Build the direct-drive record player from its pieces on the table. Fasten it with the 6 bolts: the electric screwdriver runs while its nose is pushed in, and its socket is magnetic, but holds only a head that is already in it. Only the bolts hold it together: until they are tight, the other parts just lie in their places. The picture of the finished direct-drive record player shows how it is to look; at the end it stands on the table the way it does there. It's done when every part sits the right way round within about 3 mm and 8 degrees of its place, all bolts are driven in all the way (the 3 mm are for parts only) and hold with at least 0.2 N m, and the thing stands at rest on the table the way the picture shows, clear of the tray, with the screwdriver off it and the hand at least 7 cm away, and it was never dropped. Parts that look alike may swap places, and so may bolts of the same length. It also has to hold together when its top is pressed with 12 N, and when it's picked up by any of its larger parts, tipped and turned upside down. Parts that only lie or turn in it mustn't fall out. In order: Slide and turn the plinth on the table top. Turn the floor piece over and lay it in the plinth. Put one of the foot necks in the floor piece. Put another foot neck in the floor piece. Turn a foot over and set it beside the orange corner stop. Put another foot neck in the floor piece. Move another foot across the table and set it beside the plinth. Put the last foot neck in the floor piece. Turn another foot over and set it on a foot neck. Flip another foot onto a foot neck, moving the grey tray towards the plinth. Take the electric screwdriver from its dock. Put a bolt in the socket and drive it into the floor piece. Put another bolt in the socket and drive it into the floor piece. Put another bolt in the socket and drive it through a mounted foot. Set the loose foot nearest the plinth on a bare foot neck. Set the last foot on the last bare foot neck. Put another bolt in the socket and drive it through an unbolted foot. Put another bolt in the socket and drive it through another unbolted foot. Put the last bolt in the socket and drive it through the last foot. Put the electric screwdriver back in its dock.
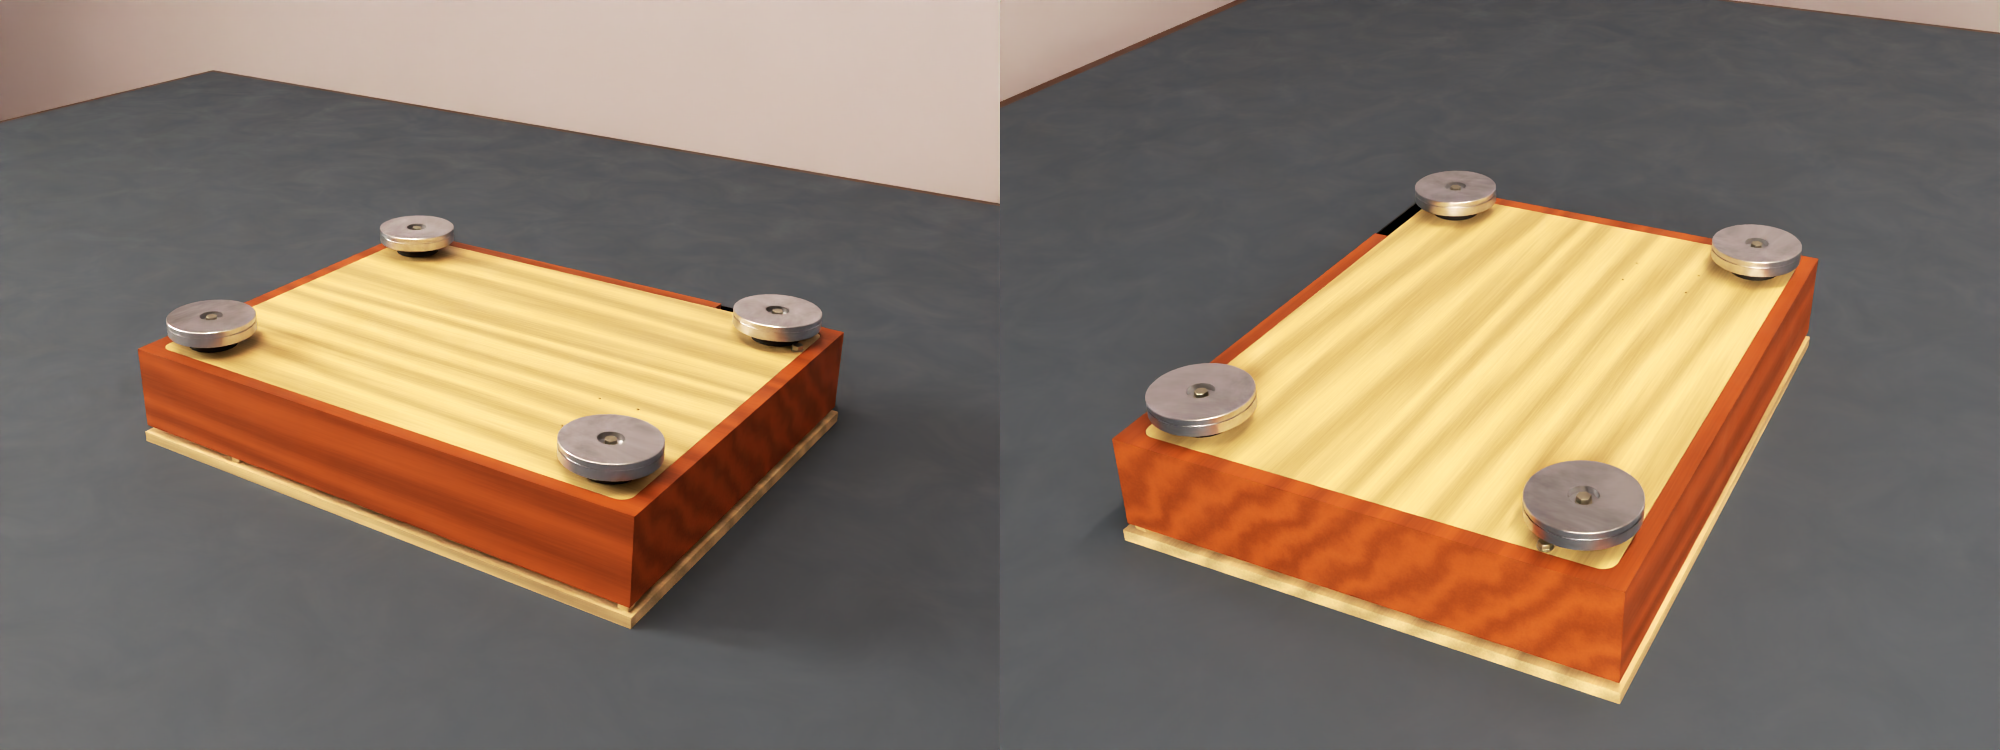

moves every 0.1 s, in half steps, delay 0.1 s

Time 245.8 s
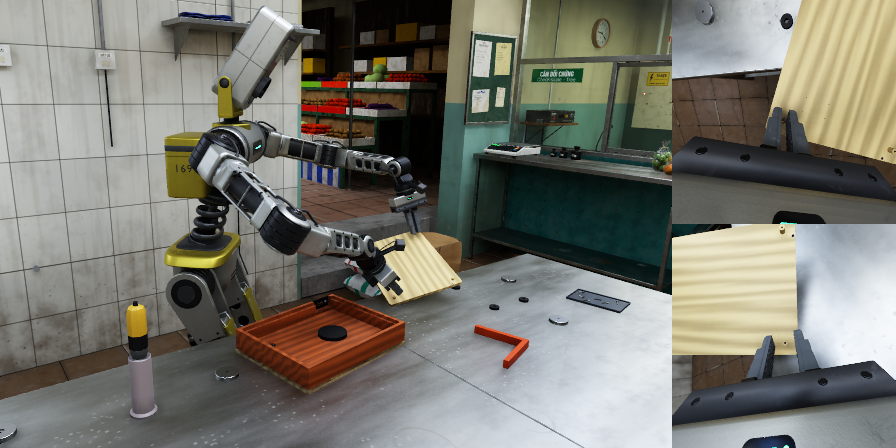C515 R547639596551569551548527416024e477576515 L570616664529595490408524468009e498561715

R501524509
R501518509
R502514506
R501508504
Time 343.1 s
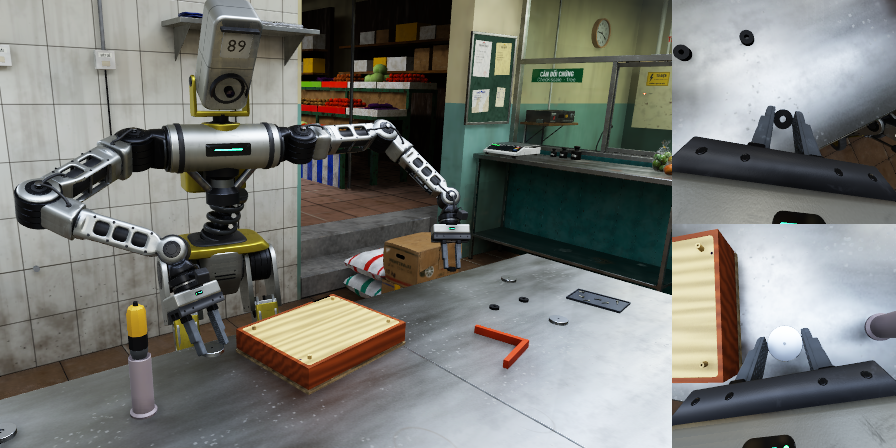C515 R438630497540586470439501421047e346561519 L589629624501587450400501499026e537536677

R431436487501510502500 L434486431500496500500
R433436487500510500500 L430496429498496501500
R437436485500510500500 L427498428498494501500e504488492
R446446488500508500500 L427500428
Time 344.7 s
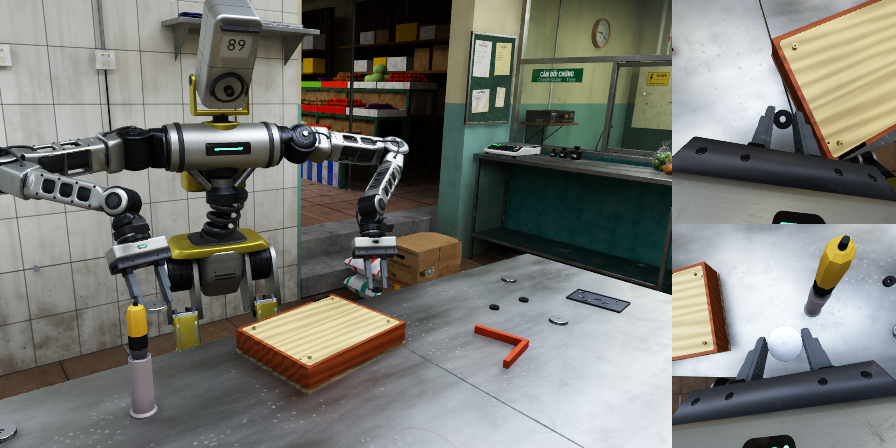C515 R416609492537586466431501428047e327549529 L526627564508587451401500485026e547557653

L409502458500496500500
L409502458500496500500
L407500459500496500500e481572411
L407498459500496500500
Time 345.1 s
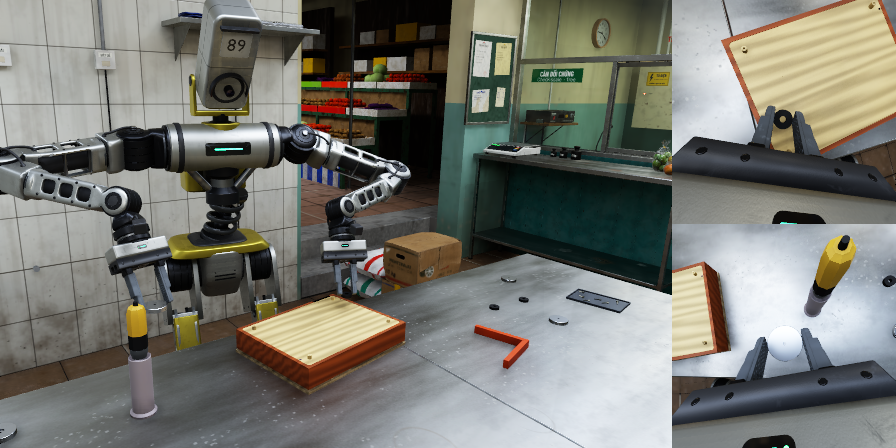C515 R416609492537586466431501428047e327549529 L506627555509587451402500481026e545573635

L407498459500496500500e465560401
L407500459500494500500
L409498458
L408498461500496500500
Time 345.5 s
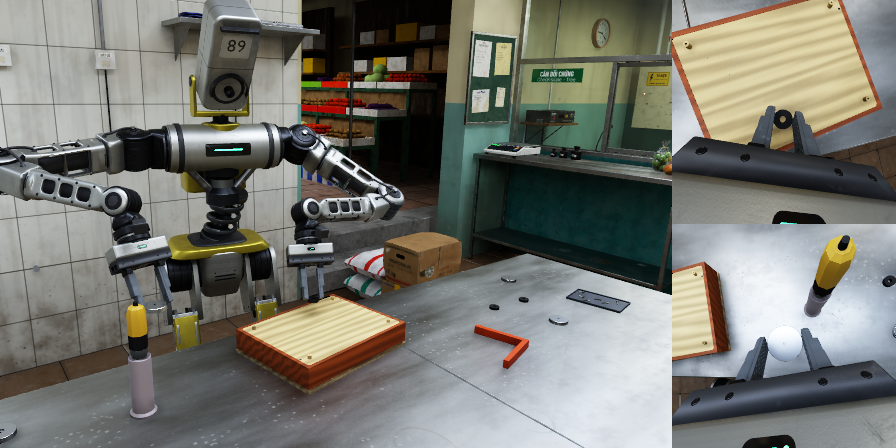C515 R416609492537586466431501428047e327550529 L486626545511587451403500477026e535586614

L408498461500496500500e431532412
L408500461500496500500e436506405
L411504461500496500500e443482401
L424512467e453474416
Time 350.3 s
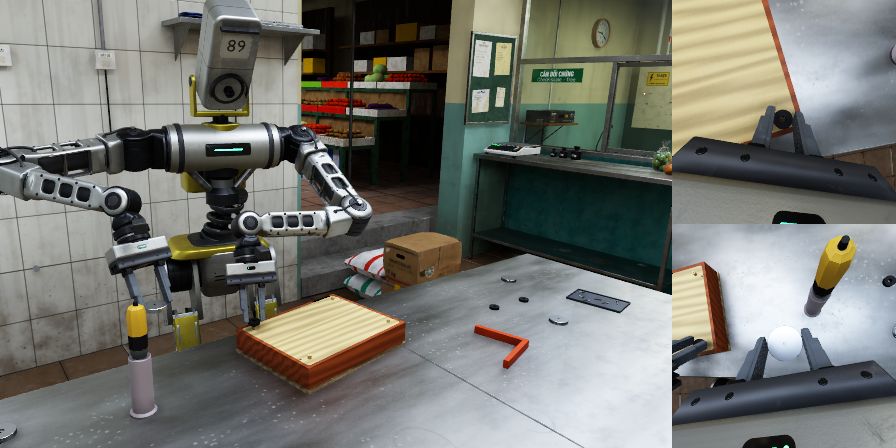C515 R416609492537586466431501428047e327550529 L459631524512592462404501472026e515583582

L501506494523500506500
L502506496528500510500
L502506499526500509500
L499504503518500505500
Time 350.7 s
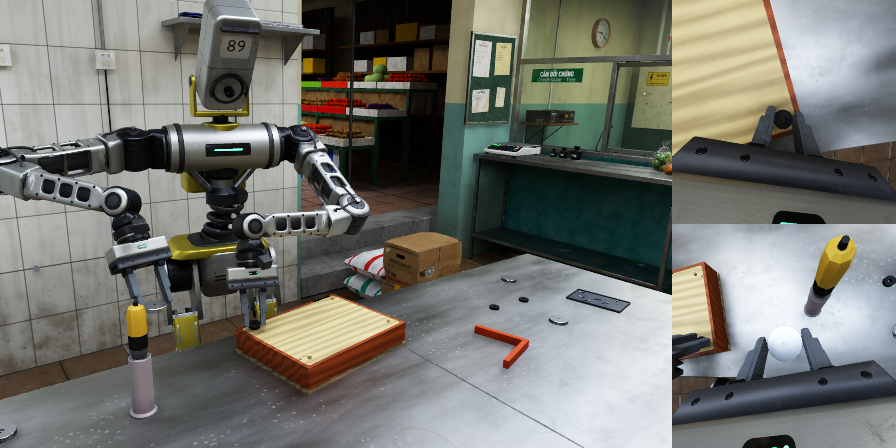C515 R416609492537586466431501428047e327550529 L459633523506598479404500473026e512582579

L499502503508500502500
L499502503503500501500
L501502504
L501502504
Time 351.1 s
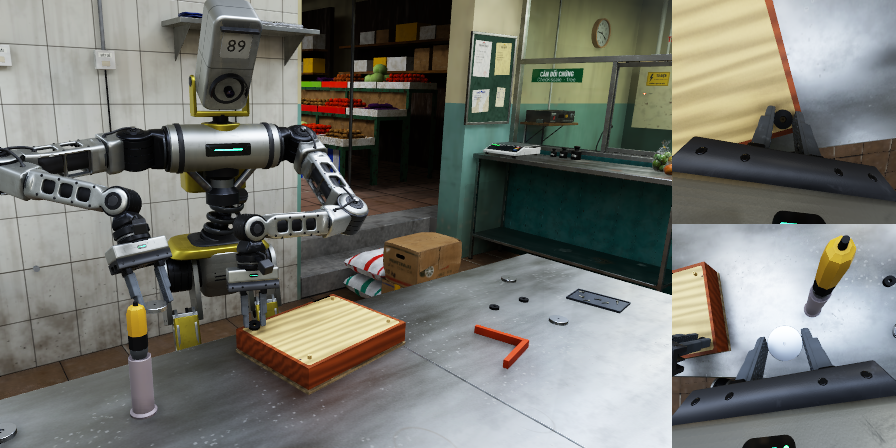C515 R416609492537586466431501428047e327550529 L459633523505598483404500473026e512581579

L498502504496500498500
L496502505491500497500
L497502507483500497500
L499502506477500494500
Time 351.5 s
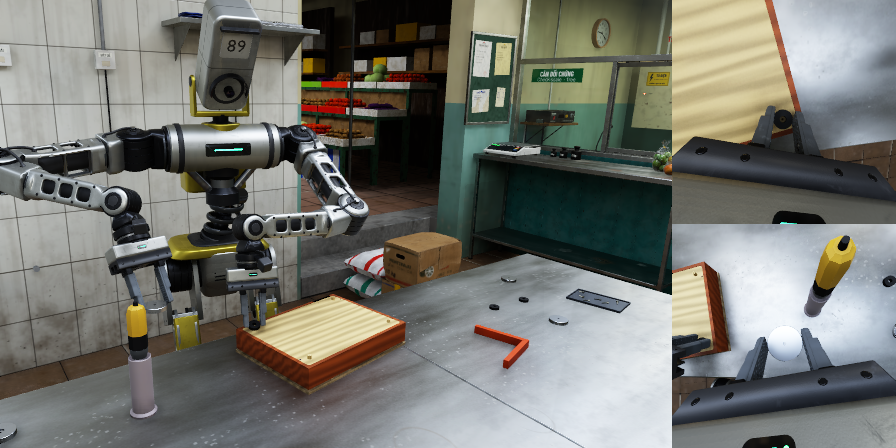C515 R416609492537586466431501428047e327550529 L459633524507596475404500472026e513582580

L499502506474500491500
L498502504473500492500
L499502503477500494500
L500502500482500495500
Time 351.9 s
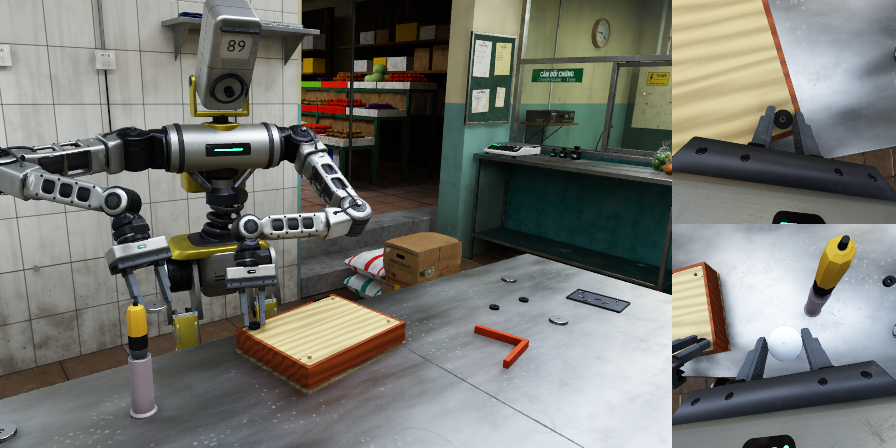C515 R416609492537586466431501428047e327550529 L459633524513589456404500472026e515584583

L500504500491500497500
L501504497
hold
hold
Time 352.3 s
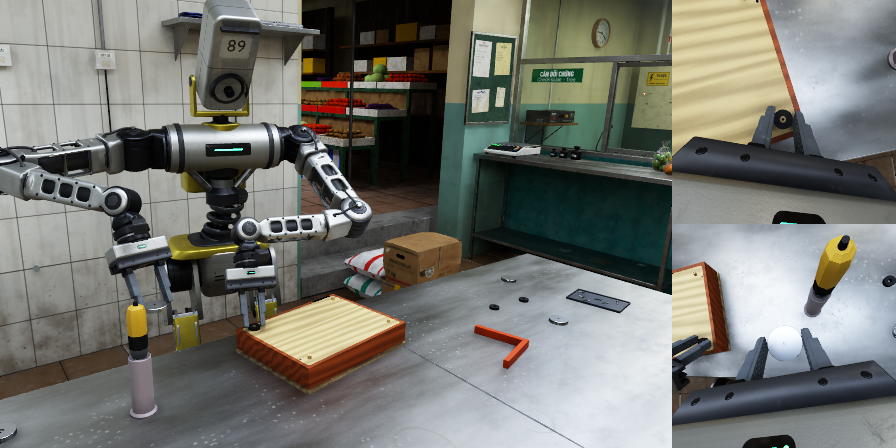C515 R416609492537586466431501428047e327550530 L459634524514587452404501472026e515585584

L500500500
hold
hold
hold
L500500500500500500515
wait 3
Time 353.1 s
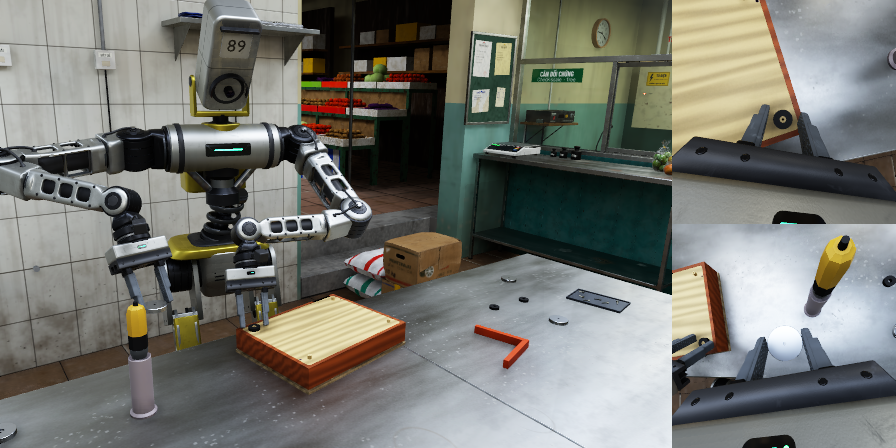C515 R416609492537586466431501428047e327550529 L459634524514587452404501472041e515585584

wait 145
L511484505
L525462512500498500504
L551462521500496500500
L576480533500494500500
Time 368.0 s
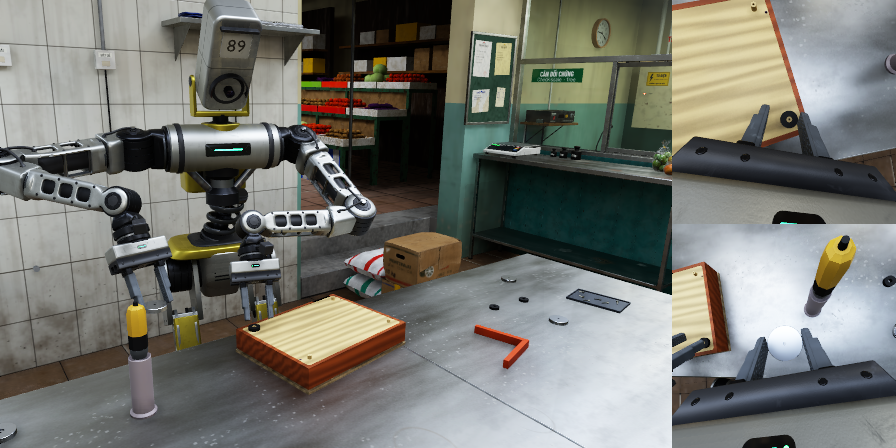C515 R416609492537586466431501428047e327550530 L465628526515587452404501471045e520582586

L591494538500492500500
L593502538500492500500
L591506538500492500500e560476571
L591508538500490500500
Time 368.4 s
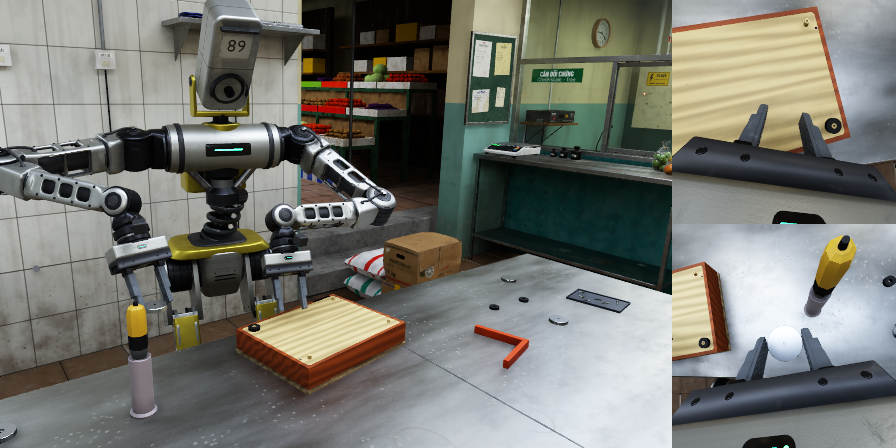C515 R416609492537586466431501428047e327550530 L485628535518586453406500466045e535578601

L591508538500490500500
L589508539500492500505
L589506539500492500500
L589506539500492500500
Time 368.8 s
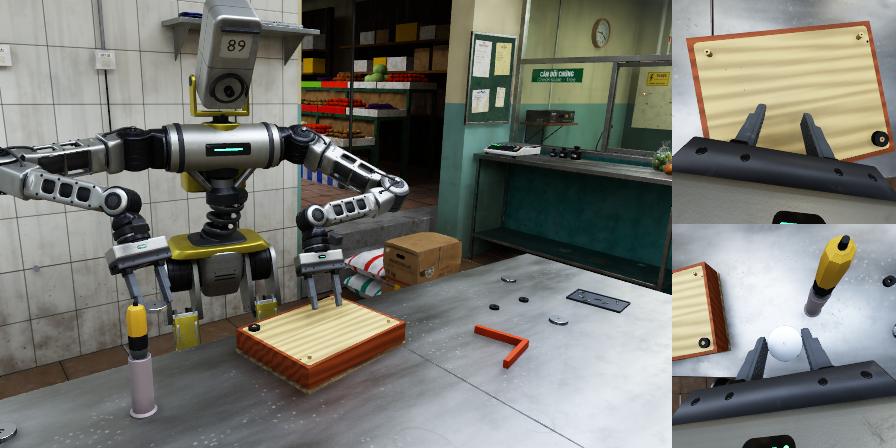C515 R416609492537586466431501428047e327549530 L505629543521586454409500459050e544573619

L590506541502492499500e527458576
L594504543500490500500
L594502543500490500500
L592504539500492500500
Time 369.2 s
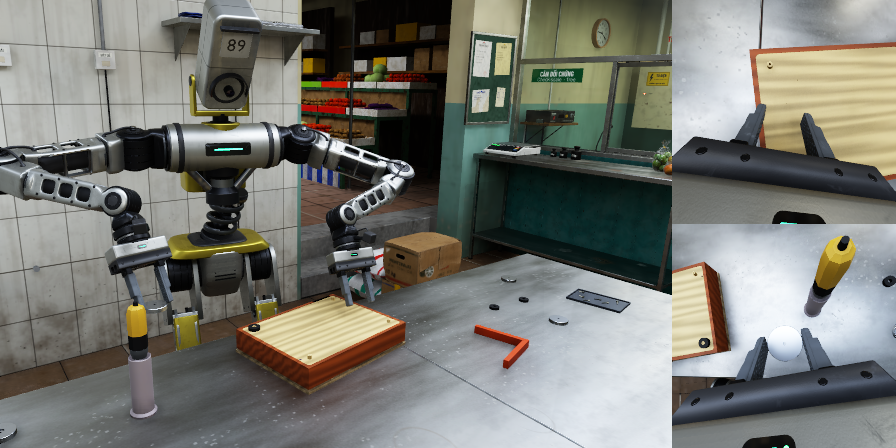C515 R416609492537586466431501428047e327549529 L525630552524586456412500453050e549564636

L592502537500492500500
L595502540500492500505
L593504541500492500500
L593504538500490500500
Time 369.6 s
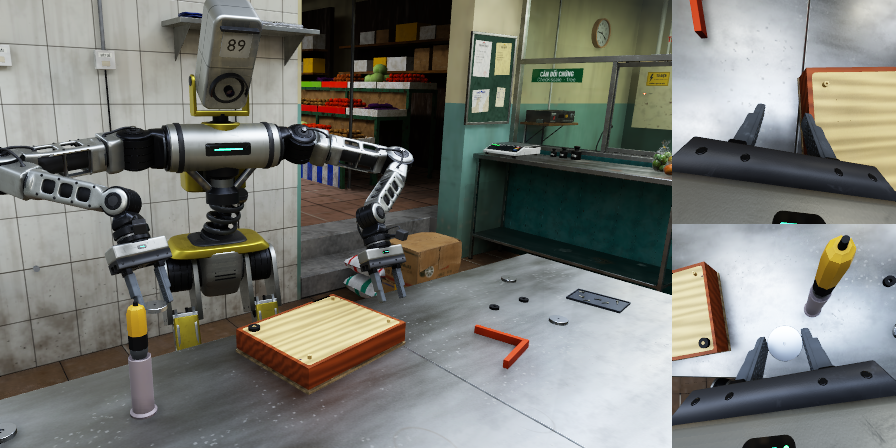C515 R416609493537586466431501428047e327549529 L545631561526586457415500448055e549556649

L593504538502490499500
L593504541502492499500
L591504542500492500500
L591504542500492500500
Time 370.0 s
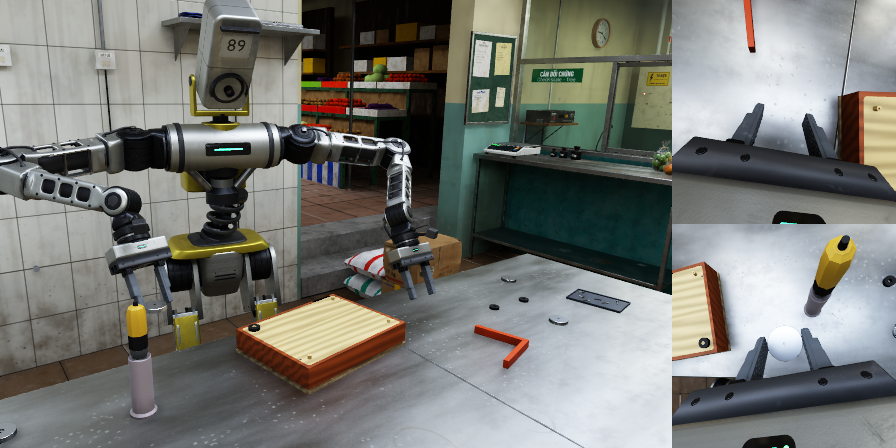C515 R416609492537586466431501428047e327549529 L566632569529587459418500442055e548551656

L593504541500492500500
L592504539500490500504
L592504539500490500500
L592504539500492500500
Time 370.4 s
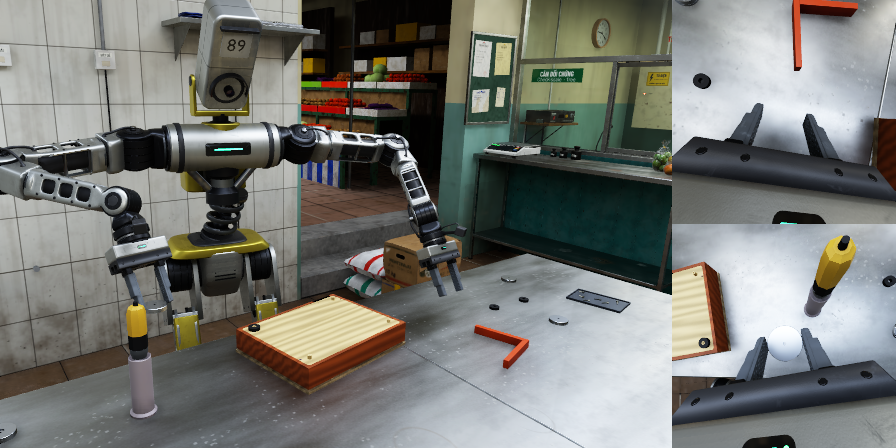C515 R416609492537586466431501428047e327549529 L586633578531587462422500437059e547549658

L592504539499492498500
L589504539499492498500
L590506541502492499500
L590510541502492499500
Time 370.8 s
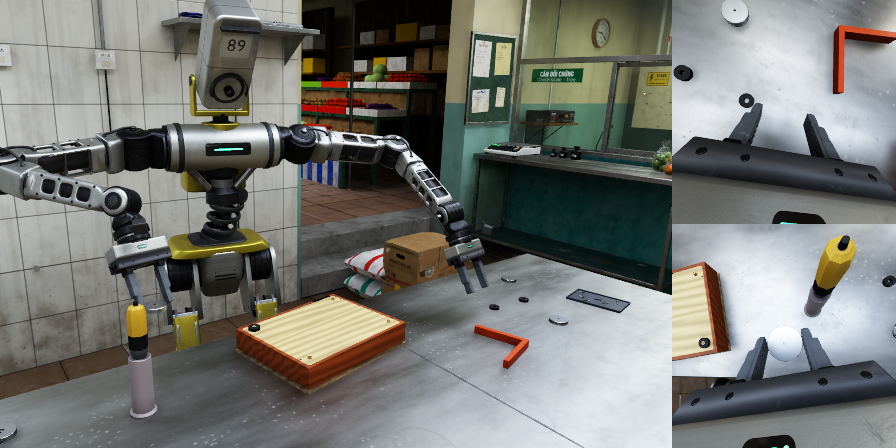C515 R416609493537586466431501428047e327549529 L606634587534587463426500432059e548551656

L570520532500494500500e506518469
L543530521500496500500
L523524509
L508512504
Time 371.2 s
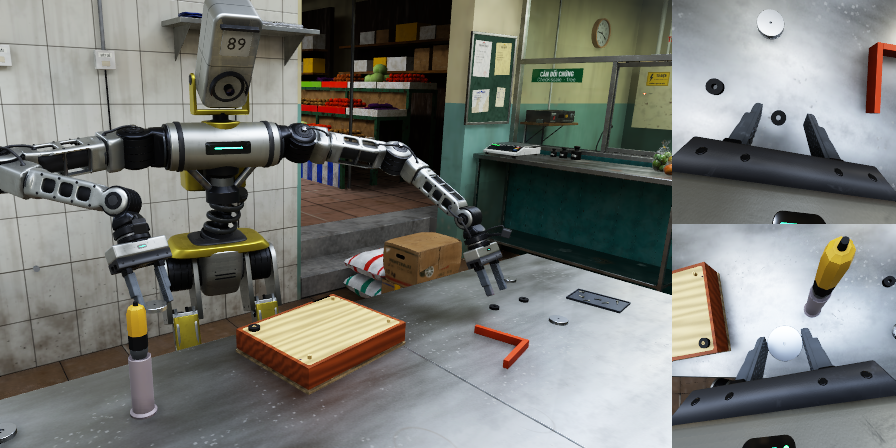C515 R416609492537586466431501428047e327549529 L617639592535587465429500430059e548555650

hold
hold
hold
hold
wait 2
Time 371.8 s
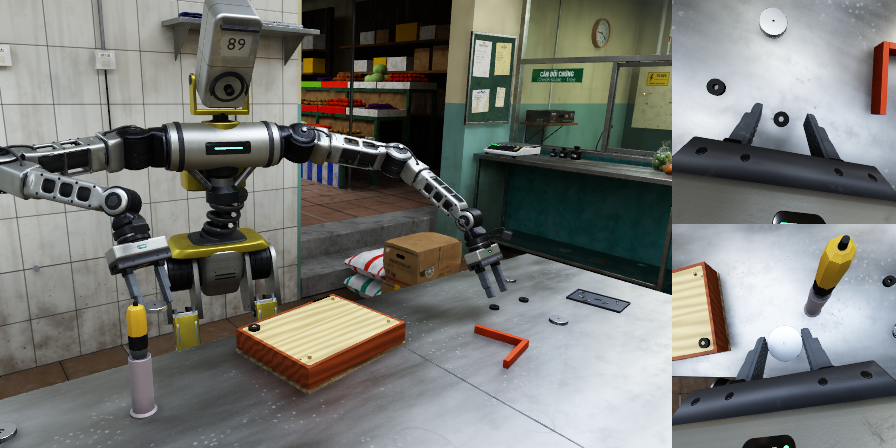C515 R416609492537586466431501428047e327549529 L617639592535587465429500430059e548555650

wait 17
L500508500500500500485
L500524500
L497534499500500500493
L497532499
L498528501
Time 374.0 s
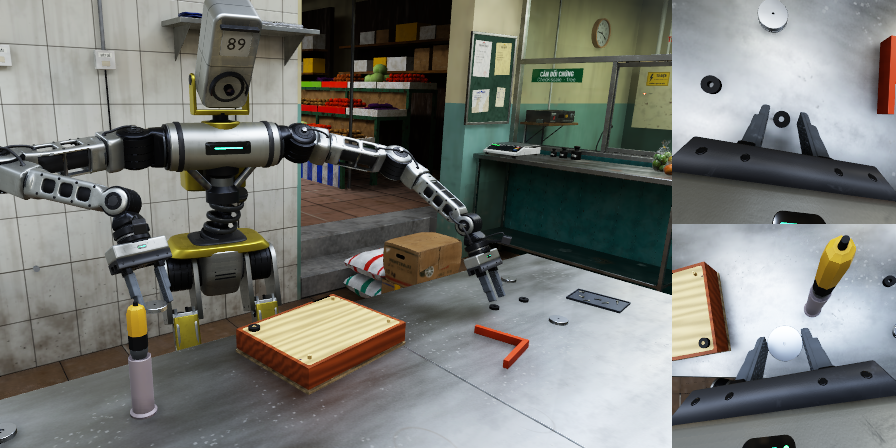C515 R416609492537586466431501428047e327549529 L617644592535587465429500430040e548559647

L500522500
L500514500
L500506500
hold
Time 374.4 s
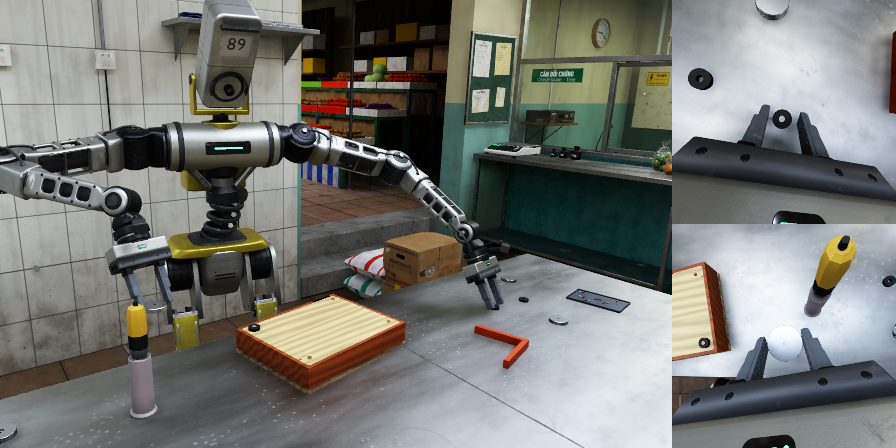C515 R416609492537586466431501428047e327549529 L617648592535587465429500430040e548561646

hold
L500500500500500500460
hold
hold
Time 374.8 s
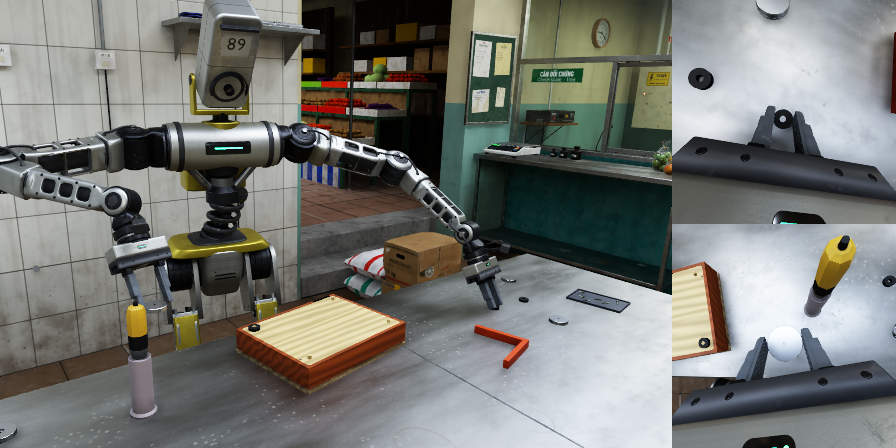C515 R416609492537586466431501428047e327549529 L617648592535587465429500430026e548561646

hold
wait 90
L496490498
L486468490500502500500
L469454480500506500500
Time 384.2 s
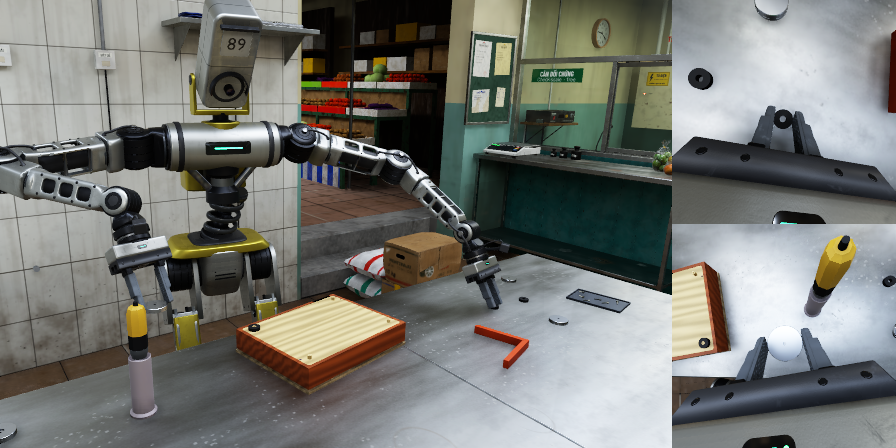C515 R416609492537586466431501428047e327549529 L615645591535587464428500430026e548558648

L442458467500514500500
L421470454500520500500
L415478449500524500500
L415482449500524500500
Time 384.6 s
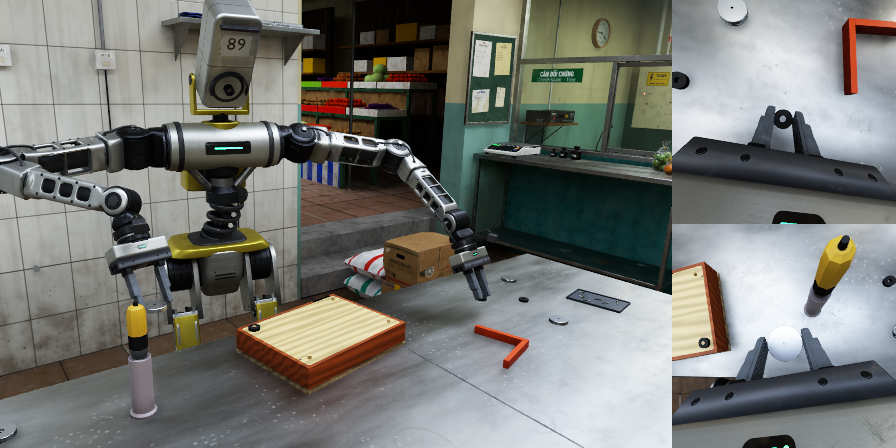C515 R416609492537586466431501428047e327549529 L600638582530587460419501441026e548552654

L415484449498524501500
L417484448499524503500
L414484447501524502500
L413484446500524500500
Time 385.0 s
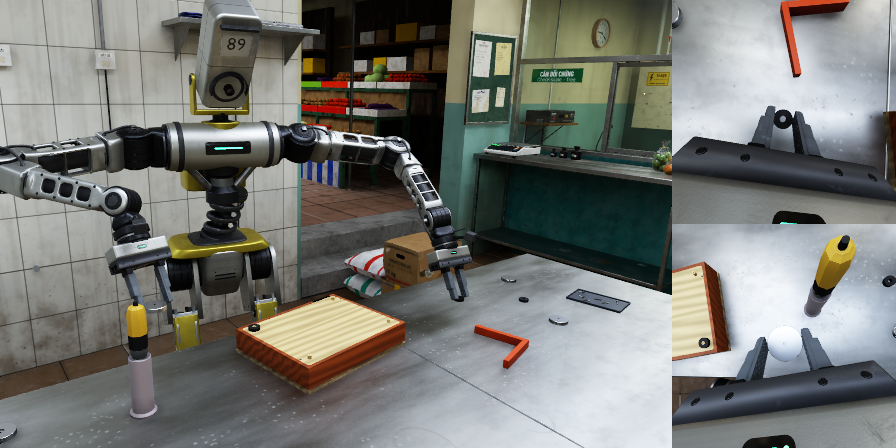C515 R416609492537586466431501428047e327549529 L582634571522587455410501456026e548551654

L414486447500524500500
L415488449500524500500
L414486447500524500500
L414486447498524501500e507508471
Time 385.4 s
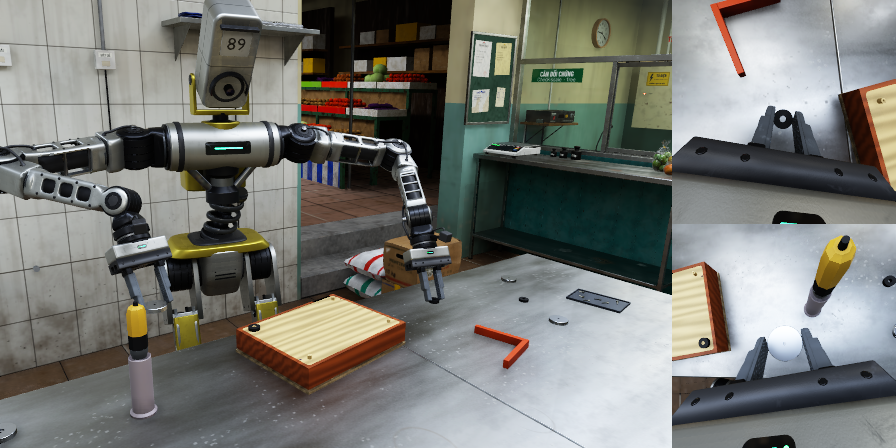C515 R416609492537586466431501428047e327549529 L563631560514587452404501473026e549553651

L415488449499524503500
L415488449501522502500
L412488451500522500500
L422492459500520500500
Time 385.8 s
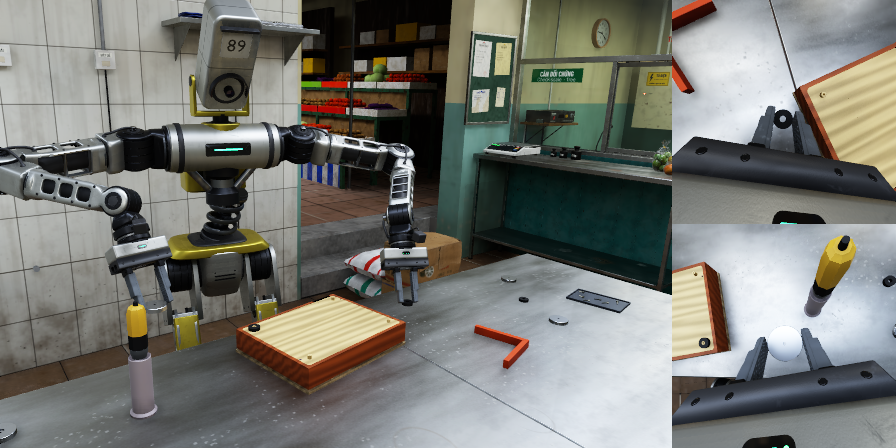C515 R416609492537586466431501428047e327549529 L544628548505587450400501490026e550556643

L442506471500514500500
L466516482498510501500
L486512493
hold
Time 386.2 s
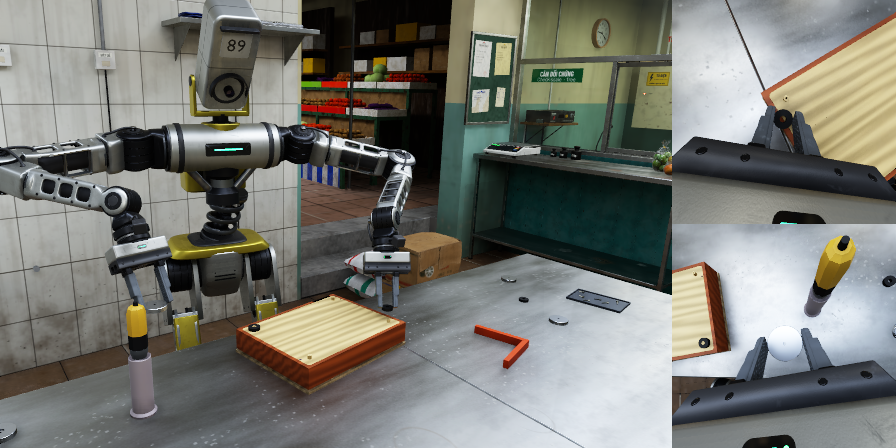C515 R416609492537586466431501428047e327549529 L535630544501586450400500498026e550559638

L500500500
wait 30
L501500497502500499500
L502500489504500499500
L503500479504500499500
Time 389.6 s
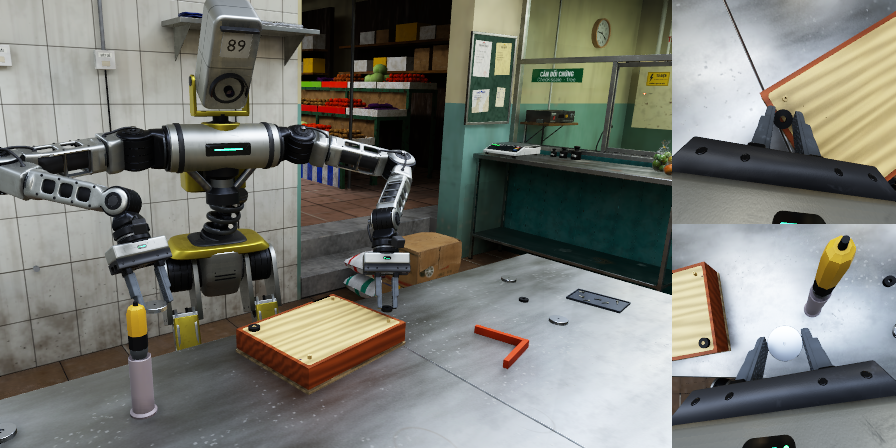C515 R416609493537586466431501428047e327549529 L535630544501587450400501498026e550559637

L500502476504500499500
L500504476507500500500
L503504479510500501500
L502504482510500501500
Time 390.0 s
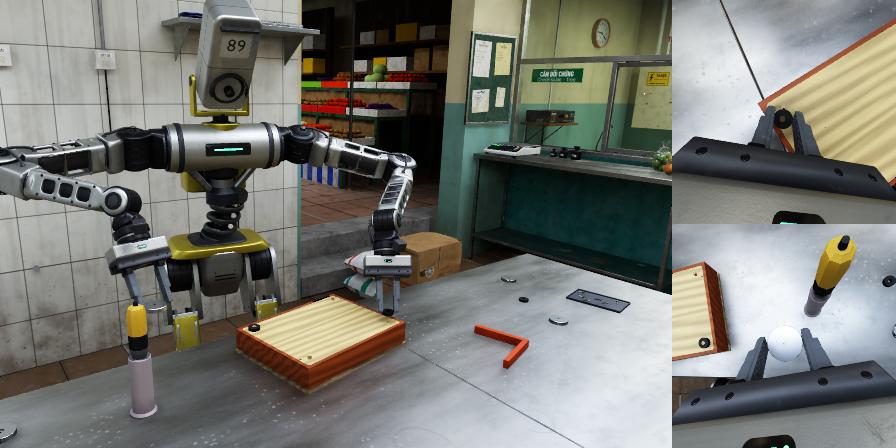C515 R416609492537586466431501428047e327549529 L535631538501589455400501498026e549561630

L500506486512500499500
L501506490514500500500
L501506494524500500500
L501506497532500500500e492494442
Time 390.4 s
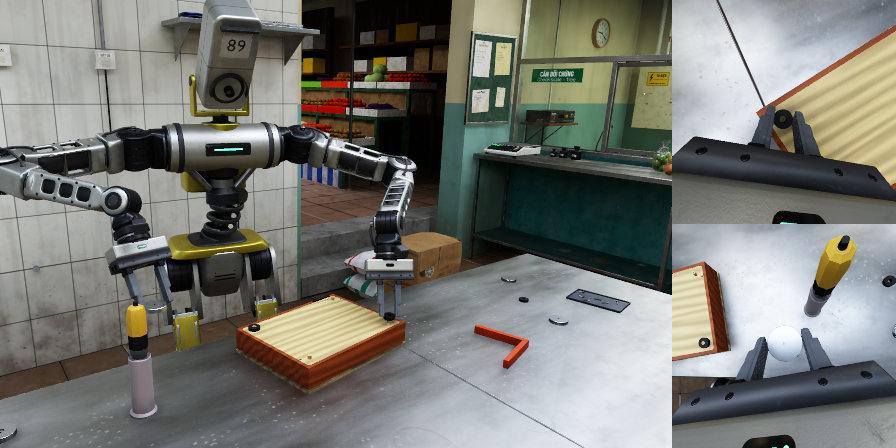C515 R416609492537586466431501428047e327549529 L536632536501593465400501498026e548562622

L498506497529500500500
L497504499520500501500
L499504503510500501500
hold
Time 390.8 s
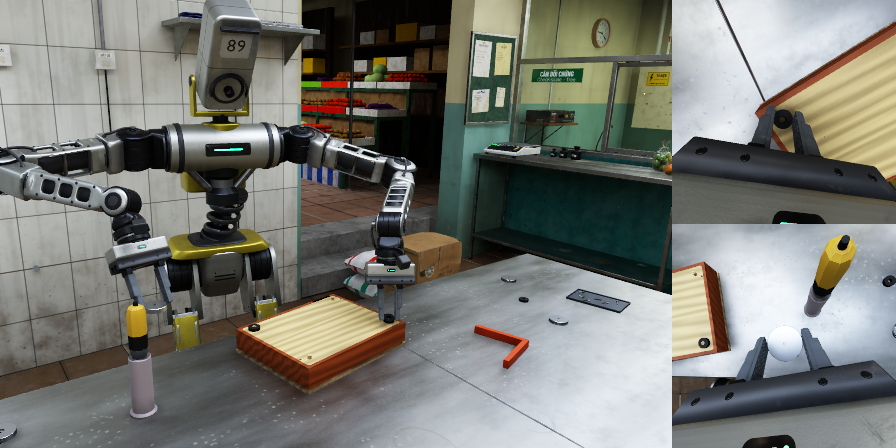C515 R416609492537586466431501428047e327550529 L535633535501598482400500498026e547561614

L501502504
L502502506
L499502506497500499500
L499504506492500498500
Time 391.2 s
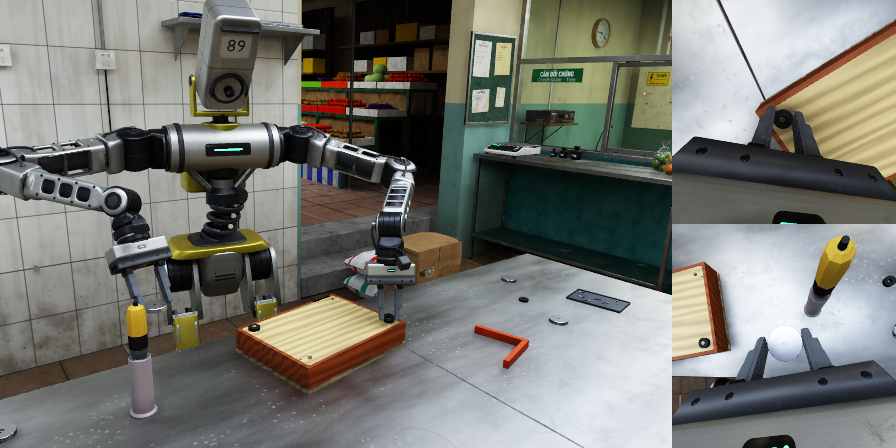C515 R416609492537586466431501428047e327550529 L536633536501598482400501498026e547561615

L499502503483500500500
L501502502477500501500
L501502502471500500500
L500502500470500498500
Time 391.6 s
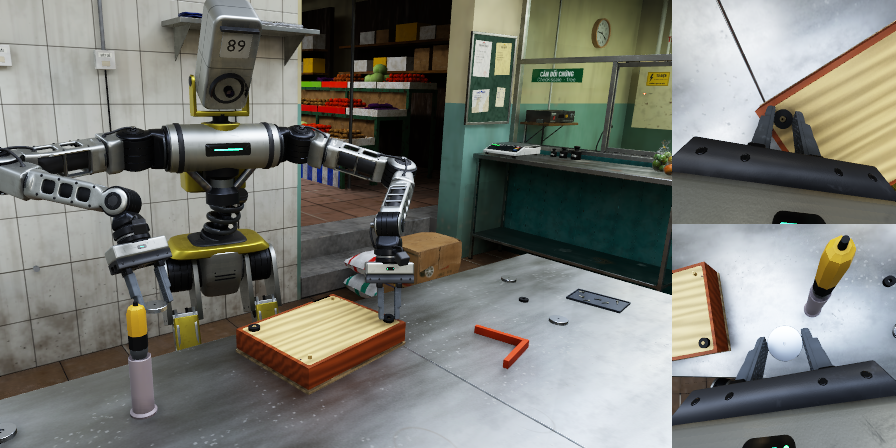C515 R416609493537586466431501428047e327550529 L536633536501595468400501498026e549562623

L500502500473500499500
L499502498478500500500
L501502497487500502500
hold
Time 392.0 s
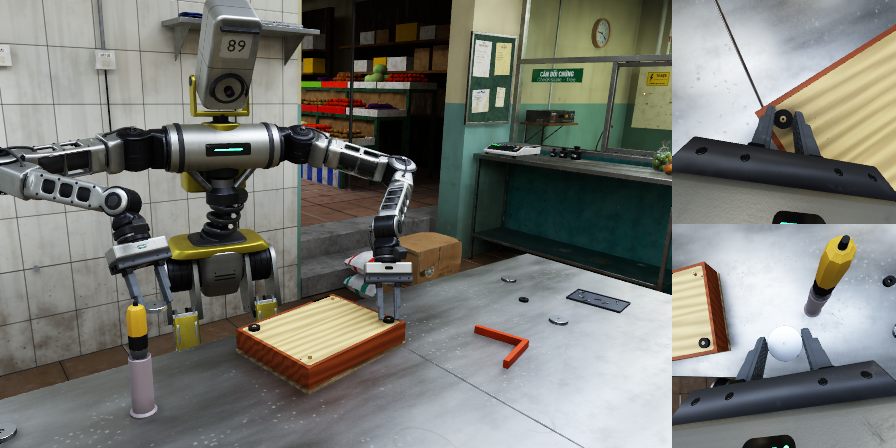C515 R416609493537586466431501428047e327550529 L536634536502587451400501498026e549562630

L501502497
hold
L499502498499500498500
hold
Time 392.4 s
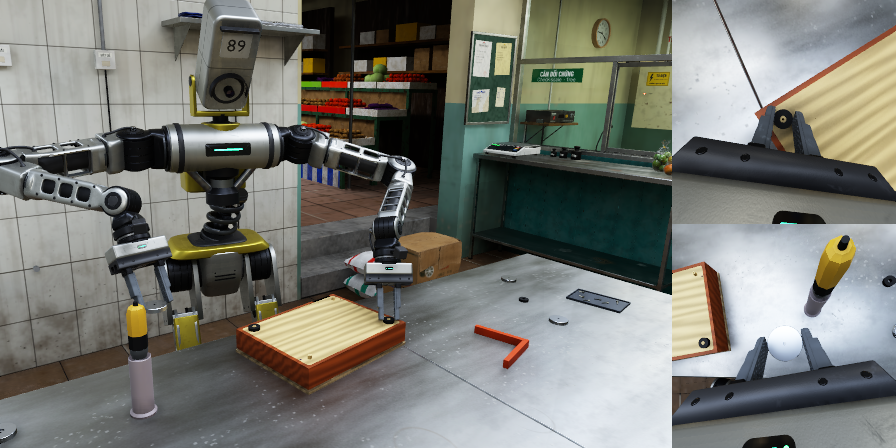C515 R416609493537586466431501428047e327550529 L536634536502587450400501498026e549562630

hold
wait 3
L499500498500500500515
hold
hold
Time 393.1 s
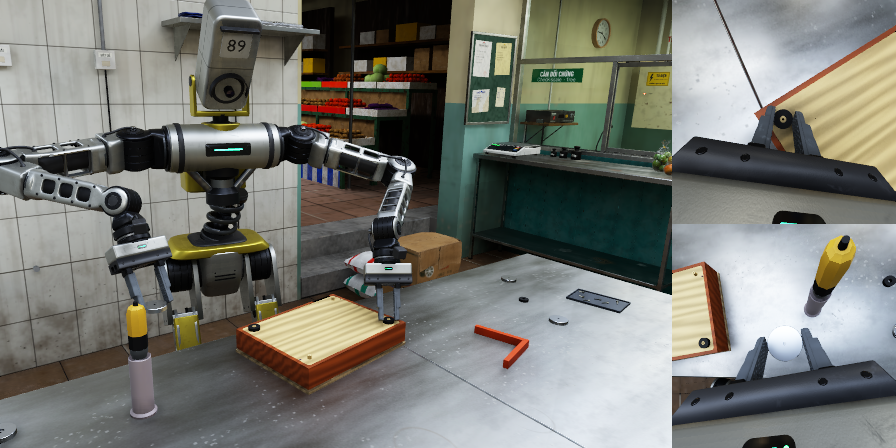C515 R416609493537586466431501428047e327550529 L535634536502587450400501498039e549563630

hold
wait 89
R500494500 L500496500
R503470501 L492474496
R506442501e501478497 L481450489499498506505
